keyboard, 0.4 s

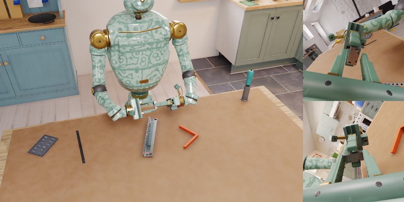R -5 919 1197, 96 -1 28, 20 76 -63, 40. L 16 922 1205, -96 1 -26, -20 65 73, 31. Base. Camera 1108, -1 60 80, 100 1 0

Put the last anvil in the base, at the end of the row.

R> a15 f6 s10 k2 j3 x7 L> d23 r1 w7 i2 l2
